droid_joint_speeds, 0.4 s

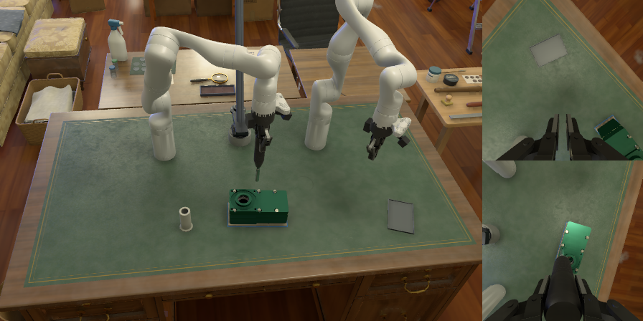R joints 16 33 -58 70 27 91 31, 385 16 339, 0 -1 -100, 99 17 0, 36. L joints -5 10 8 98 -2 71 -32, 426 405 291, 1 0 -100, 71 -71 0, 10. Camera 1457 -208 1349, -70 10 -71, 12 99 2

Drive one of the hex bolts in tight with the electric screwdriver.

[0.00, 0.02, 0.01, 0.06, 0.01, -0.07, -0.02, 1.00, 0.00, 0.00, 0.00, 0.00, 0.00, 0.00, 0.00, 0.88]
